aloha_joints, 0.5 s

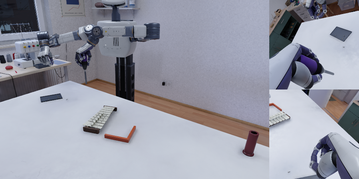R joints 48 68 -40 112 85 -64 22, 521 -262 265, -11 30 -95, 94 34 0, 0, tips 18 42 107, 20 50 108, 7 44 66, -10 41 59, -21 41 53. L joints 101 32 -95 108 87 -53 20, 503 -14 300, 0 1 -100, -51 86 1, 27, tips 15 -23 124, 24 -65 125, 7 -65 125, -10 -44 56, -22 -42 51. Torso joints 710. Base. Camera 1510 714 617, -87 -33 -38, -36 93 1
[1.761, 0.553, -1.659, 1.886, 1.517, -0.929, 0.354, 0.28, 0.015, -0.023, 0.124, 0.024, -0.065, 0.125, 0.007, -0.065, 0.125, -0.010, -0.044, 0.056, -0.022, -0.042, 0.051, 0.835, 1.182, -0.692, 1.949, 1.477, -1.123, 0.377, 0.00, 0.018, 0.042, 0.107, 0.020, 0.050, 0.108, 0.007, 0.044, 0.066, -0.010, 0.041, 0.059, -0.021, 0.041, 0.053, 0.710, 0.000, 0.000, 0.000]

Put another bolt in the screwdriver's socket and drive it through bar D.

[1.815, 0.720, -1.680, 2.054, 1.360, -1.014, 0.683, 0.13, 0.018, -0.058, 0.111, 0.022, -0.049, 0.120, 0.006, -0.051, 0.120, -0.010, -0.044, 0.056, -0.021, -0.042, 0.051, 0.705, 1.223, -0.716, 1.968, 1.438, -0.985, 0.346, 0.00, 0.019, 0.052, 0.101, 0.021, 0.041, 0.102, 0.006, 0.044, 0.065, -0.011, 0.042, 0.058, -0.021, 0.040, 0.053, 0.710, 0.000, 0.000, 0.000]
